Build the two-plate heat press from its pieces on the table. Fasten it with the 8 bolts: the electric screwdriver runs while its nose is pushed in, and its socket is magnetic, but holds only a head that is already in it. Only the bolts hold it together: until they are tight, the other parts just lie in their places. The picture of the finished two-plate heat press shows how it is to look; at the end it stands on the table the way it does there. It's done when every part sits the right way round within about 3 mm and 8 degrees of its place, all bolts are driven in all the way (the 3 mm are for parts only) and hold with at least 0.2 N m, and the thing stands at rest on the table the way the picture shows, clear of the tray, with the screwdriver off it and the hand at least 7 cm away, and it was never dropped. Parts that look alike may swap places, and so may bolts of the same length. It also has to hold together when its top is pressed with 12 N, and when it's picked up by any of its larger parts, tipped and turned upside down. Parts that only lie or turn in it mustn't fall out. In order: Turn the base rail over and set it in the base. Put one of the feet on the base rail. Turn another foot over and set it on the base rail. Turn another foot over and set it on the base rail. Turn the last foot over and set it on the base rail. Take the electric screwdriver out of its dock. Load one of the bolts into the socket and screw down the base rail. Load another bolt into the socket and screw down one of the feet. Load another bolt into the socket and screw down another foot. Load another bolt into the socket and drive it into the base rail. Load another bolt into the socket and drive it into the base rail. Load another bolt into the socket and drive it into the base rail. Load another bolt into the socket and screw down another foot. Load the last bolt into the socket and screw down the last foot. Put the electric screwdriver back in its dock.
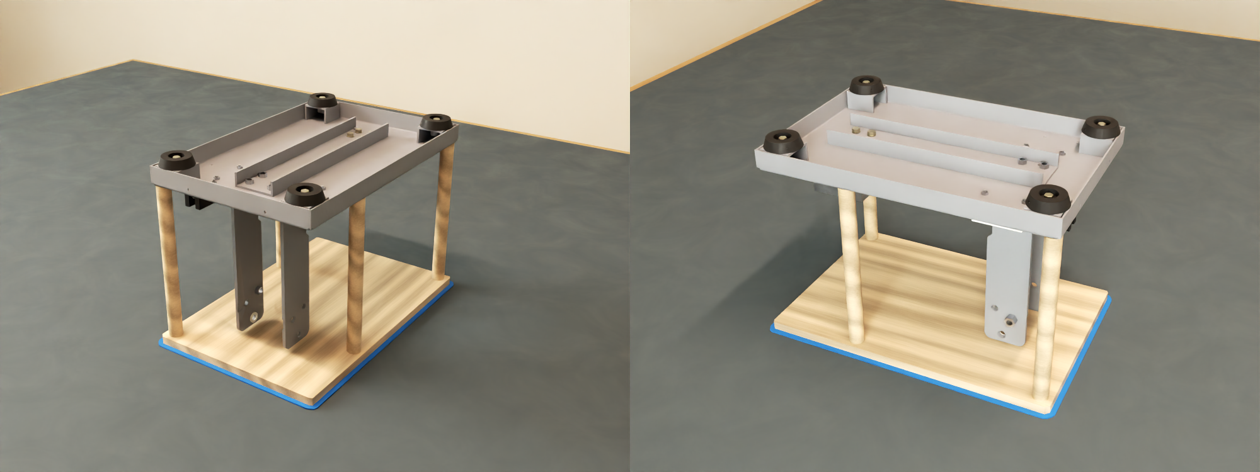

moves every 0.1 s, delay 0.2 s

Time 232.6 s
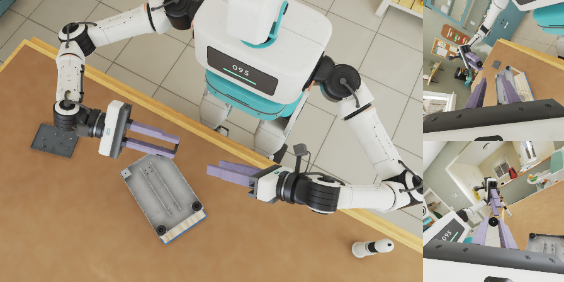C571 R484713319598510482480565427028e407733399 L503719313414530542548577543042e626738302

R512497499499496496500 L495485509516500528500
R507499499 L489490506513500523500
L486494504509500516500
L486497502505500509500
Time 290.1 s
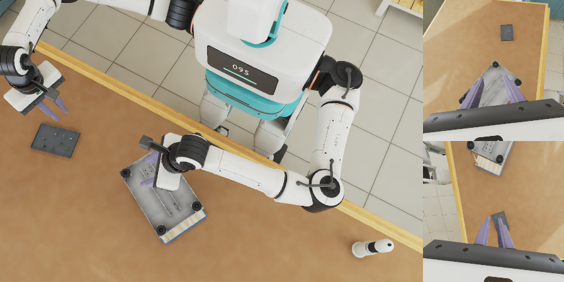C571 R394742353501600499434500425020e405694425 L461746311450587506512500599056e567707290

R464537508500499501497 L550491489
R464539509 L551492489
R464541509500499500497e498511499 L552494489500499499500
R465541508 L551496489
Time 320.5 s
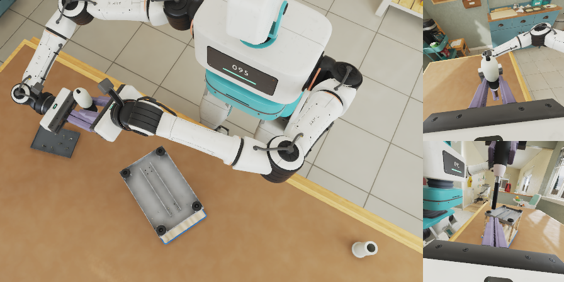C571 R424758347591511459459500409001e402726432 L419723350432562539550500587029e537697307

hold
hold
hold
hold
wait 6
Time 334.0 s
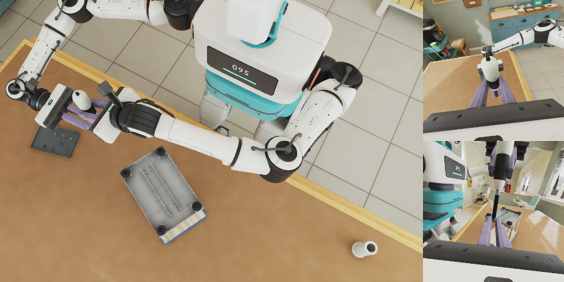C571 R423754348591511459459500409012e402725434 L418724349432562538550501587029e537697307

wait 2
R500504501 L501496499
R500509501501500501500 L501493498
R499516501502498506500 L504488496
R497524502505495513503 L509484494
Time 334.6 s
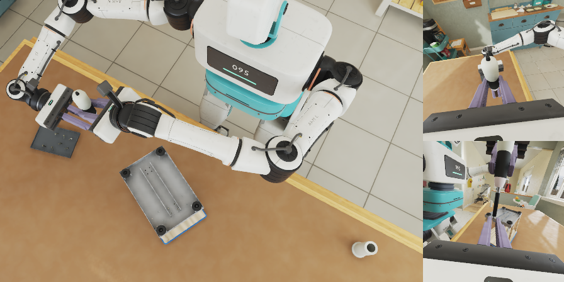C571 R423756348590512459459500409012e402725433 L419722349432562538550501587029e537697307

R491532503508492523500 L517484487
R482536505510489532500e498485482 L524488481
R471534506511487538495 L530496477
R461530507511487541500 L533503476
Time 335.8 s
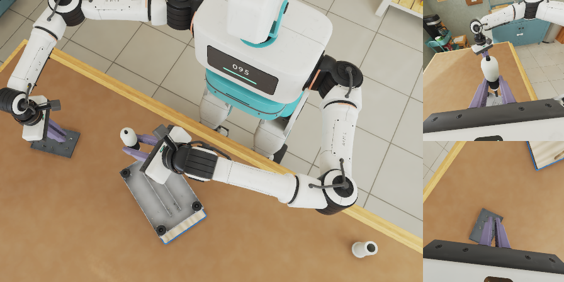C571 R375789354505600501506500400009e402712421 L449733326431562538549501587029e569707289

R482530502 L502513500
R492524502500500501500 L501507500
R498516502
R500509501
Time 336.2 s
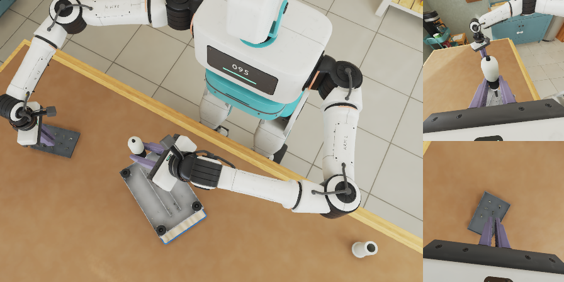C571 R366801355501600500507500400009e402717417 L450739325432562539550501587029e571710289

R501504501
hold
R500500500
hold
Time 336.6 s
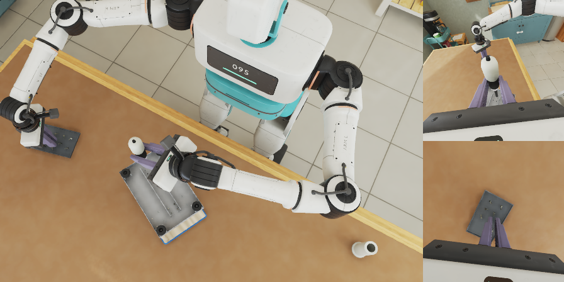C571 R366804356500600500507500400009e402718418 L450739325432562538550501587029e571710289

hold
hold
hold
hold
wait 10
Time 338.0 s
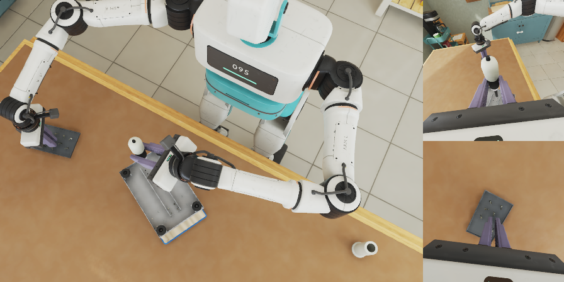C571 R366804356500600500507500400009e402718418 L450739325432562538550501587029e571710289

hold
hold
hold
hold
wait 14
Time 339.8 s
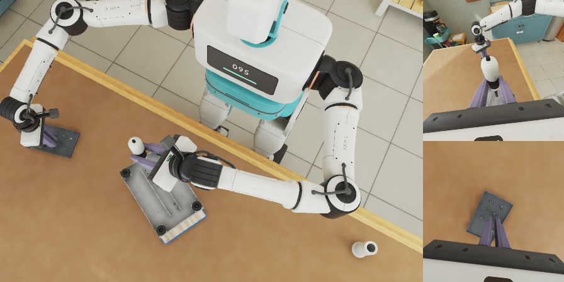C571 R366804356500600500507500400009e402718418 L450739325432562538550501587029e571710289

hold
hold
hold
hold
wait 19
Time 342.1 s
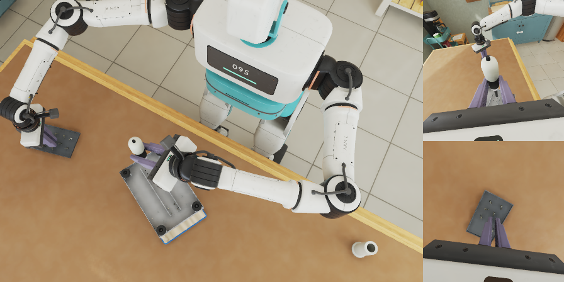C571 R366804356500600500507500400009e402718418 L450739325432562538550501587029e571710289

hold
hold
hold
hold
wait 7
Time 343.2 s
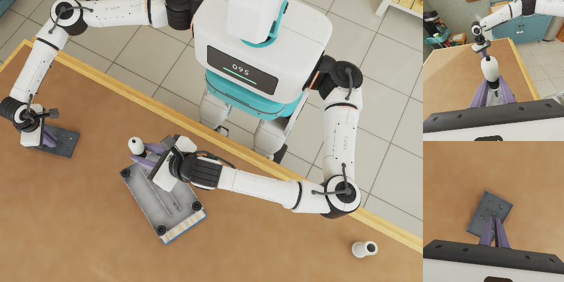C571 R366804356500600500507500400009e402718418 L450739325432562538550501587029e571710289

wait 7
R501501500 L501500500
R502503501500501500500 L501501500
R504505502500502500500 L502502499
R504506501500502500500 L502502499
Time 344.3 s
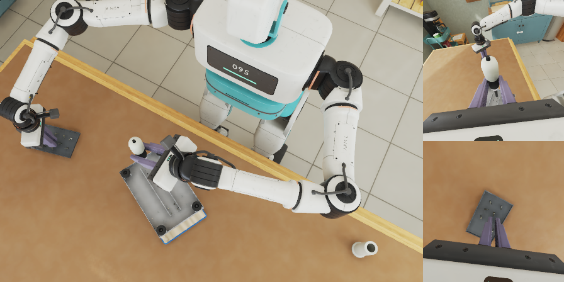C571 R366805356500600500506500400009e402718418 L451740325432562538550501587029e571710288

R504507501500502500500 L501503500
R502507501 L500503501
R500506501 L500503501
R499504500 L500503500
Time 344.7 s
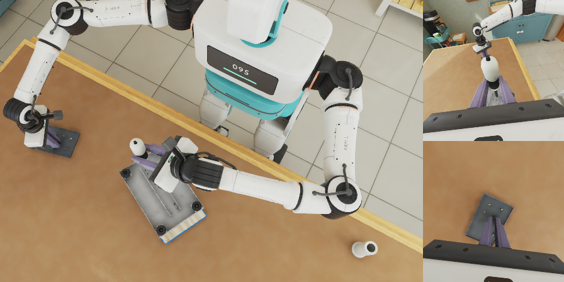C571 R368807356500600500504500400009e402719419 L451741325432562538549501587029e571711288

R499502500500500500503 L500503500
R500500499500500500503 L500502500
R500500499500500500503e500496498
R500500500500500500503
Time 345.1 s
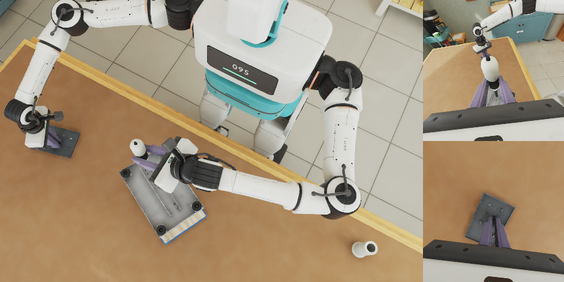C571 R367808356500600500504500400009e402719418 L451742325432562538550501587029e571712288

R499499500500500500503
R500499500500500500495
L501499500
R500500500
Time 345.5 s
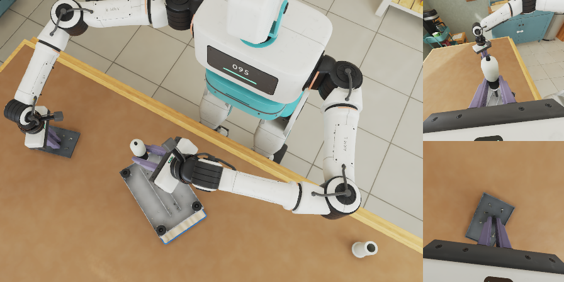C571 R367808356500600500504500400012e402718417 L451743325432562538550501587029e571712288

R500500500
R501500500
R502500499
R502500500
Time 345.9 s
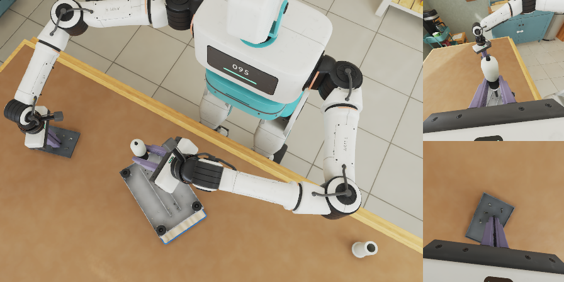C571 R367808356500600500504500400003e402718418 L451743325432562538550501587029e572712288

hold
hold
R500500500500500500495
hold
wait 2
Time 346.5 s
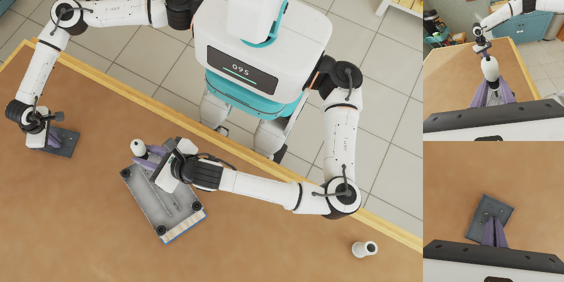C571 R368808356500600500504500400003e402718418 L451743325432562538550501587029e572712288

hold
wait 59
R500499500
R500497500 L500500500
R500493500 L500501500
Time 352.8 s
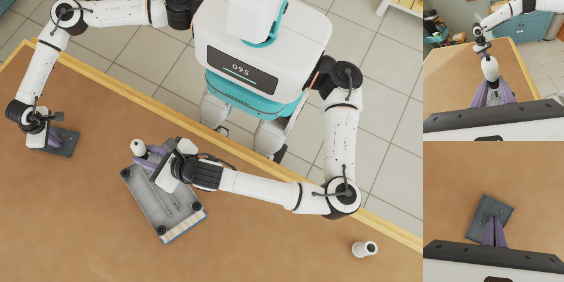C571 R368808356500600500504500400001e402718418 L451743325432562538550501587029e572712288

R502484500500502500500 L501502500
R505475501500505499500 L501502500500500499500
R512467502499509496500 L501503500
R521462503499513492500 L500504500
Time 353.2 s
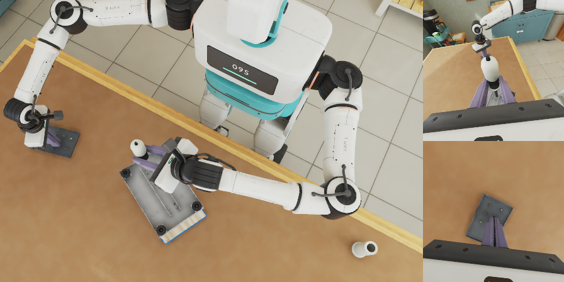C571 R368803356500600500502500400001e402716420 L451743325432562538550501587029e572712288

R533461503498516483500 L501506500
R542462503496516473500 L501507500
R551464500491516462500 L501507500500500498500
R558465496486515452500
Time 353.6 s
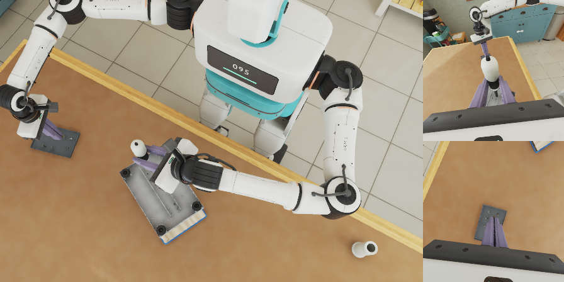C571 R382785357523597494478499402001e402713426 L451744325431562538549501587029e572713288

R559467493483511449500
R555468489482508451500
R549469487483505456500e501518505 L501506500
R542471487484502462500
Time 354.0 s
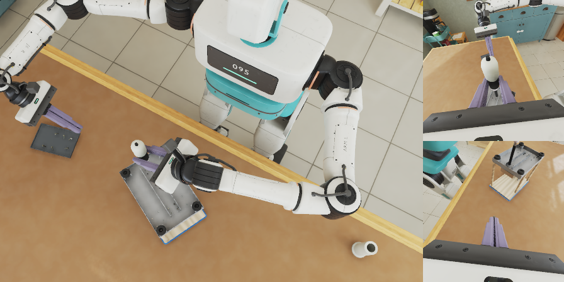C571 R404772355571563470462499408001e402720433 L451744325432562538549501587029e572713288

R532477489487501472500 L501506500
R524484490492501482500 L500506500
R516491492496500490500
R509496495
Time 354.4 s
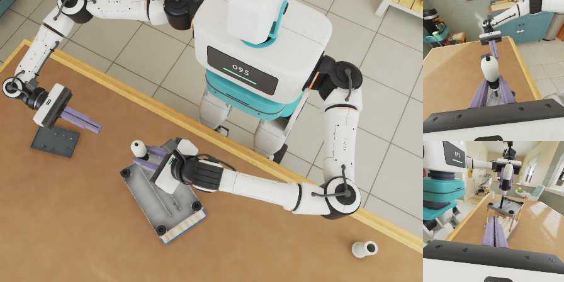C571 R421760350590515459459500409001e402726433 L451744325432562538549500587029e571713288

L500506500
R500500499 L500506500
hold
hold
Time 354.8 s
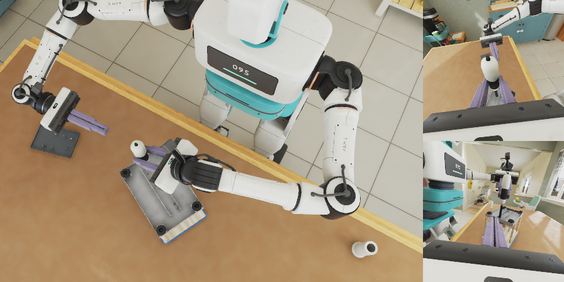C571 R424758348591509459459500409001e402726432 L451744325432562538549500587029e571713288

hold
L500506500
hold
L500507500
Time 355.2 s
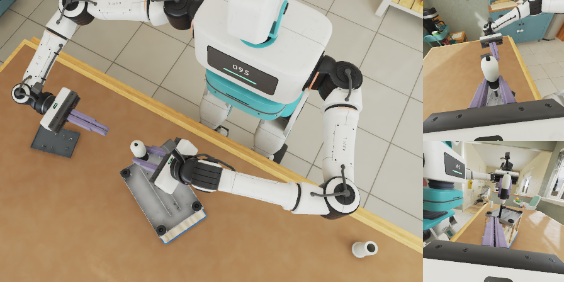C571 R424758348591509459459500409001e402726432 L451744325432563538549500587029e571713288

hold
hold
hold
hold
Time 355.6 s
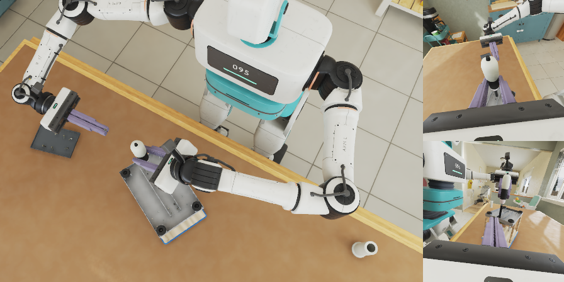C571 R424758348591509459459500409001e402726432 L451745325432563538549500587029e571713288

hold
hold
hold
hold
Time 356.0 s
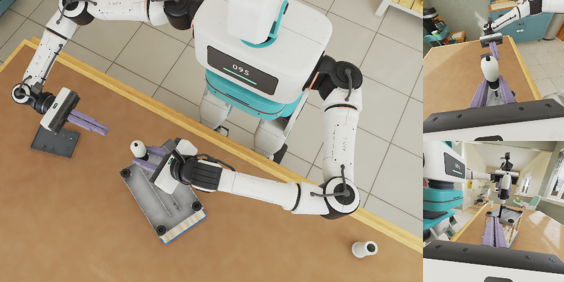C571 R424758348591509459459500409001e402726432 L451745325432563538549500587029e571713288

hold
L500507500
hold
L501506499
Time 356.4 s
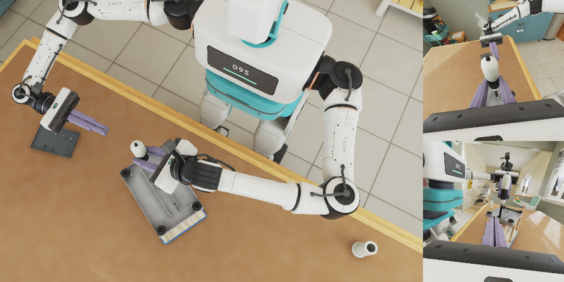C571 R424758348591509459459500409001e402726432 L451745325432563538549500587029e571713288

hold
L501507499
hold
hold
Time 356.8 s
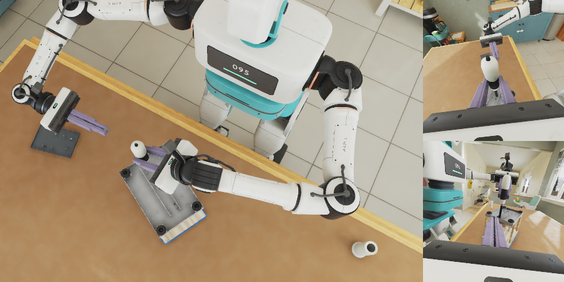C571 R424758348591509459459500409001e402726432 L451745324432562539549500587029e571714288

hold
hold
hold
hold
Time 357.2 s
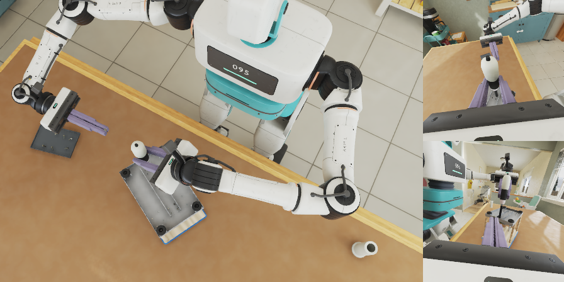C571 R424758348591509459459500409001e402726432 L451745324432562539549500587029e571714288

hold
hold
hold
hold
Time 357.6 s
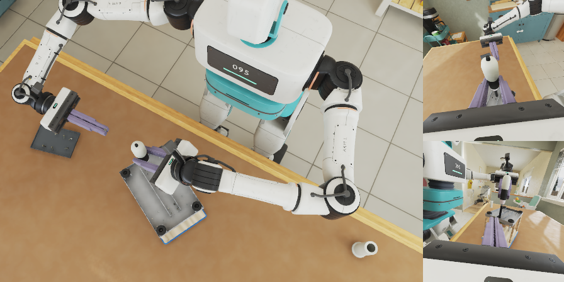C571 R424758348591509459459500409001e402726432 L451745324432562538549500587029e572714288

hold
hold
hold
hold
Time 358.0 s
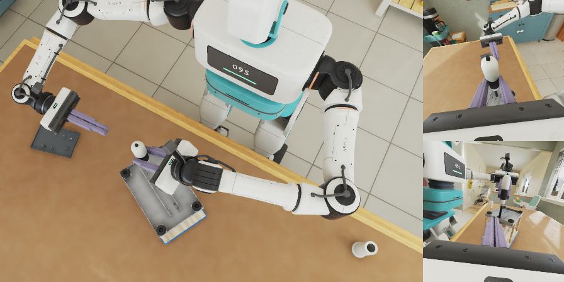C571 R424758348591509459459500409001e402726432 L451745324432562539549500587029e571714288

hold
hold
hold
hold
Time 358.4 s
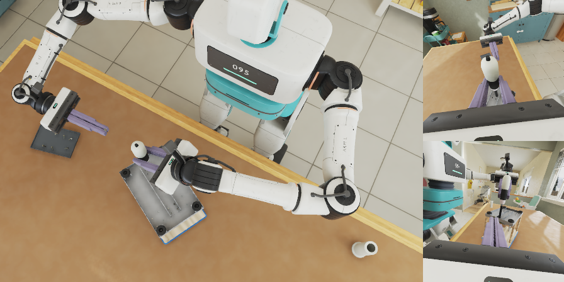C571 R424758348591509459459500409001e402726432 L451745324432562539549500587029e571714288

hold
hold
hold
hold
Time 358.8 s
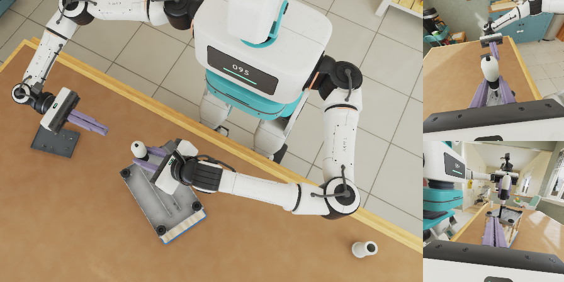C571 R424758348591509459459500409001e402726432 L451745324432562539549500587029e571714288

L501505500
L501503500
L501499500
L500492500
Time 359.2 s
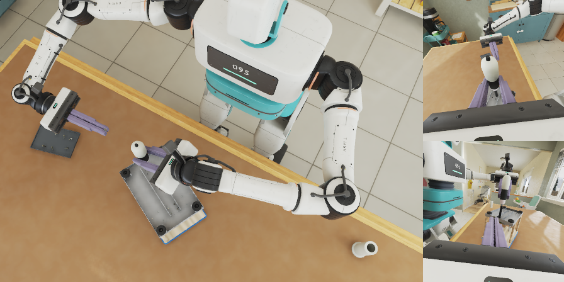C571 R424758348591509459459500409001e402726432 L451745324432562539549500587029e572714288

L498483501
L493468505e489478504
L487462509
L481463513
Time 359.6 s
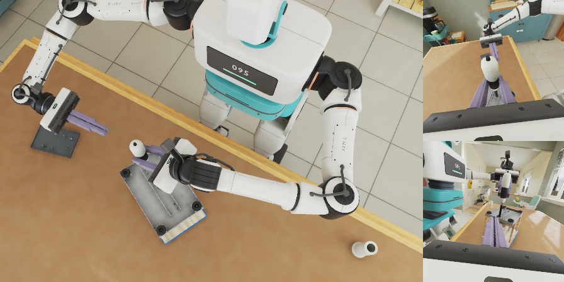C571 R424758348591509459459500409001e402726432 L450740325433563539550500587029e569709289

L476467516500500501500
L471470521
L468475525
L466481526
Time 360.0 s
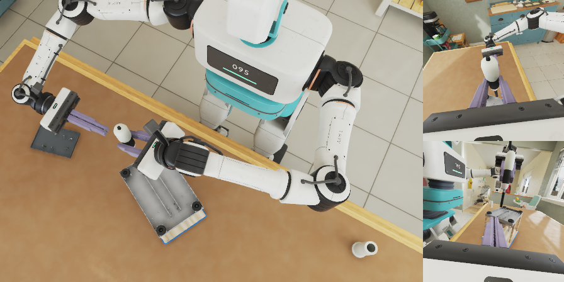C571 R424758348591509459459500409001e402726432 L441725331433563539550500587029e557700294

L466487525500500502500
L469495523
L472503520
L480510515
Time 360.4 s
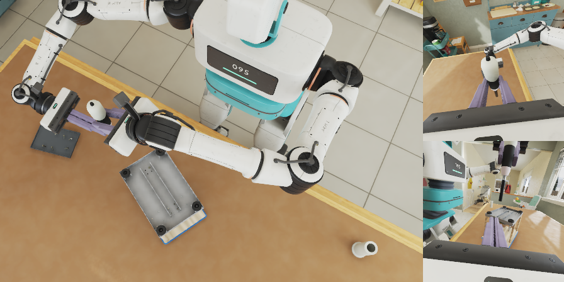C571 R424758348591509459459500409001e402726432 L427718343433563539550500586029e542695303

L487513509500499501500
L494511504
L498507502
hold
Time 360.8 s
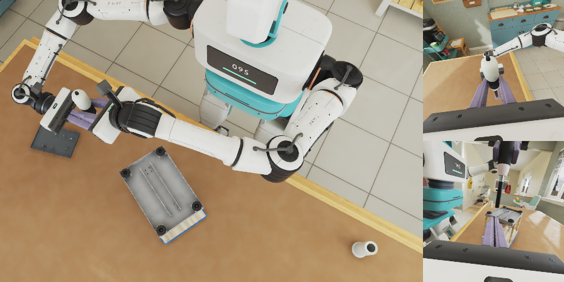C571 R424758348591509459459500409001e402726432 L419722348432563538549501587029e537697307

L501501500
hold
hold
hold
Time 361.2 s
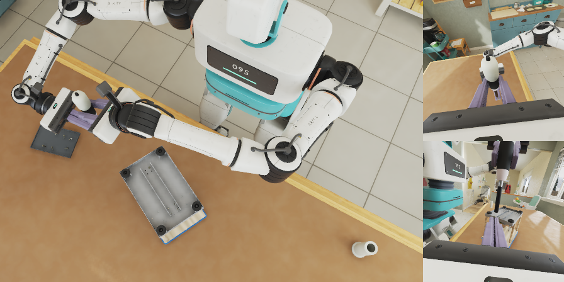C571 R424758348591509459459500409001e402726432 L418724349432562538549501587029e537698307

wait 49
R499499500
R498498500
R497496500
R497495500
R498494500
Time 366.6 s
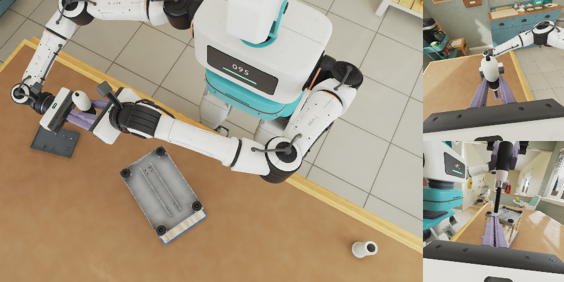C571 R424758348591509459459500409001e402726432 L418724349432562538549501587029e537698306

R499494500
R499494500
R500495499
R500495499
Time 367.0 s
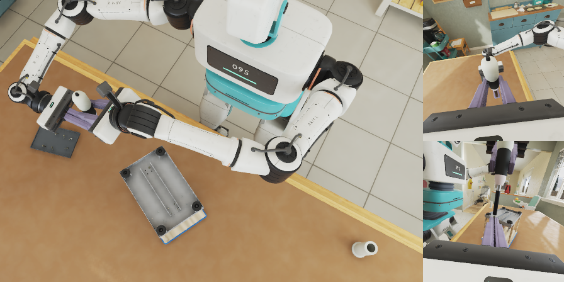C571 R423755348591509459459500409001e402725432 L418724349432562538549501587029e537698306

R500494500
R500493501
R500493501
R500494500
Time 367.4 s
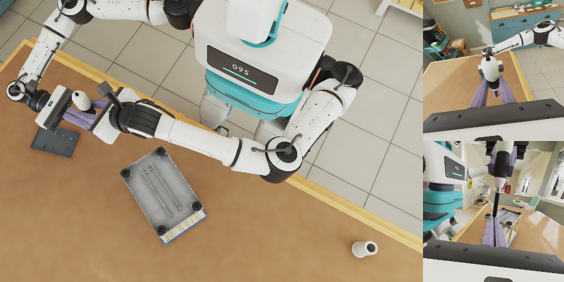C571 R423753348591510459459500409001e402724433 L418723349431562538549501587029e537697306

hold
hold
hold
R501498500
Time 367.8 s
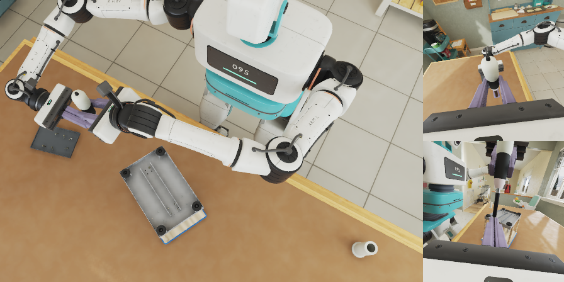C571 R423752348591510459459500409001e402724433 L418722349431562538549501587029e537697306

R501498501
R500498502
R499498501499500499500
R499500500
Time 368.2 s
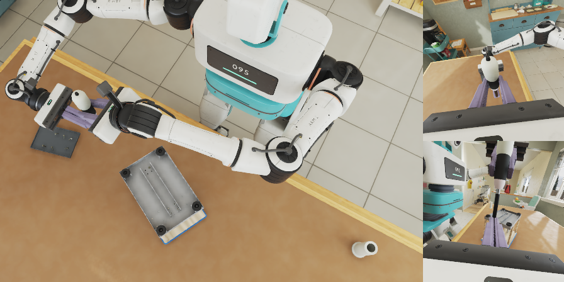C571 R423752348591510459459500409001e402724434 L418722349431562539549500587029e537697306

R500502499
R501503499
R501503499
hold
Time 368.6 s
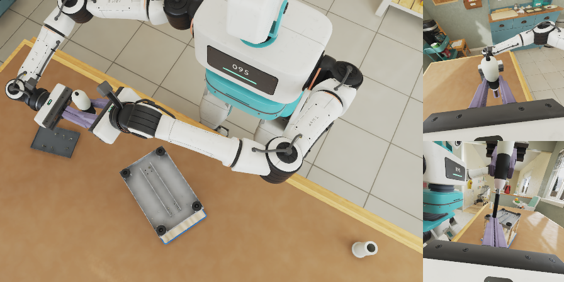C571 R423753348591509459459500409001e402725433 L418723349431562539549501587029e537697306

R500501500
hold
hold
hold
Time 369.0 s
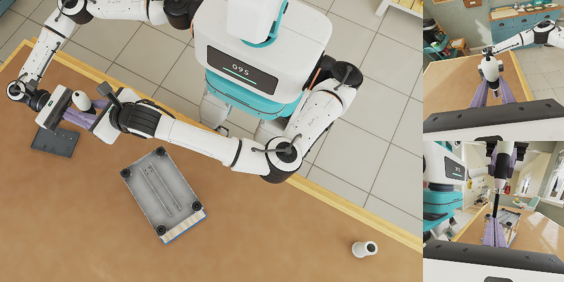C571 R423754348591509459459500409001e402725433 L418723349432562538549501587029e537698306

hold
hold
hold
hold
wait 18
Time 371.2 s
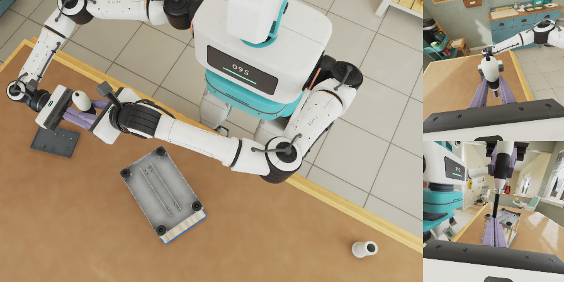C571 R423754348591509459459500409001e402725433 L418724349432562538549501587029e537698306

hold
hold
hold
hold
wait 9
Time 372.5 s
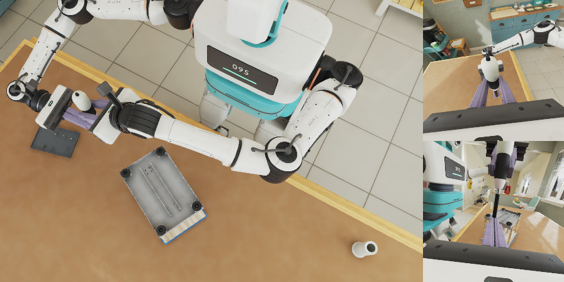C571 R423754348591509459459500409001e402725433 L418724349432562538549501587029e537698306

hold
hold
hold
hold
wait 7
